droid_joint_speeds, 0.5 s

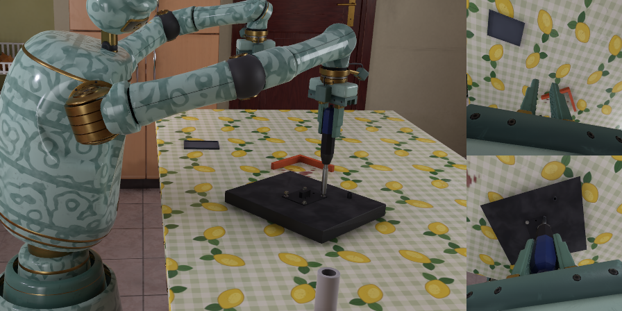R joints 125 8 -97 47 -116 121 -38, 669 -102 207, 0 0 -100, 57 -82 0, 31. L joints 139 55 -108 83 151 -126 -17, 570 380 232, 0 0 -100, 100 4 0, 20. Torso joints 163. Base. Camera 211 -1537 617, 15 94 -31, 99 -14 4

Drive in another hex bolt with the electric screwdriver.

[-0.01, 0.00, 0.00, 0.00, 0.00, -0.01, 0.01, 0.81, 0.00, 0.00, 0.00, 0.00, 0.00, 0.00, 0.00, 0.82, 0.000, 0.000, 0.000, 0.000]
